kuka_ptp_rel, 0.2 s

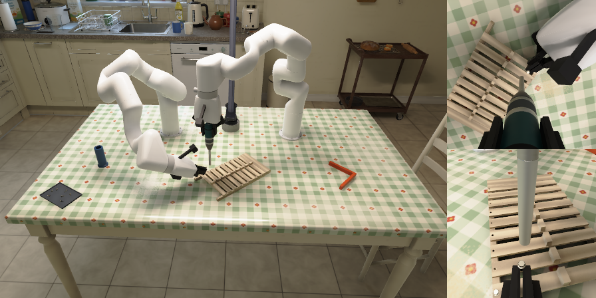R joints -40 47 50 114 23 61 -128, 478 -121 69, -41 76 -50, 88 48 0, 2. L joints 33 20 16 86 -6 75 34, 461 -83 262, 0 1 -100, -27 -96 -1, 34. Camera 1507 12 891, -82 -3 -57, -4 100 1

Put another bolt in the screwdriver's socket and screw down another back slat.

R: PTP_REL {A1 0.48, A2 0.27, A3 0.06, A4 0.67, A5 0.29, A6 -1.25, A7 -0.03}
R: GRIP(0.0)
L: GRIP(0.3)
